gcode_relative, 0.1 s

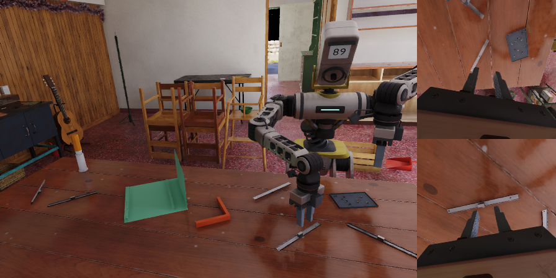R 573 -123 823, 1 0 -100, -73 68 -1, 34. L 510 83 1024, 0 0 -100, -94 33 0, 34. Base. Camera 1341 -218 1417, -89 -25 -37, -25 97 -6

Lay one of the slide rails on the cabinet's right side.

T2 G91 G1 X5.1 Y2.9 Z-20.5 A-0.2 B0.0 C6.9 S34.3
